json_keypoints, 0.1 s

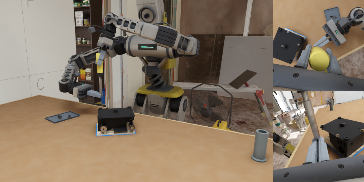R 381 -128 123, -16 97 -16, 99 16 0, 3. L 386 -123 289, 26 -23 -94, -65 -76 1, 34. Base. Camera 1280 602 418, -84 -48 -23, -50 87 0
{"right": {"points": [400.9, -244.5, 143.2, 369.9, -129.7, 123.5, 393.1, -125.9, 123.5]}, "left": {"points": [354.4, -95.8, 401.9, 368.3, -143.9, 289.5, 403.3, -102.4, 289.2]}, "base": [0.0, 0.0, 0.000]}

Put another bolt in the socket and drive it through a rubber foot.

{"right": {"points": [401.1, -244.6, 144.6, 371.3, -129.4, 125.9, 391.3, -126.0, 125.9]}, "left": {"points": [354.2, -95.6, 401.8, 371.5, -139.9, 289.4, 400.1, -106.3, 289.3]}, "base": [-0.1, 0.0, 0.000]}
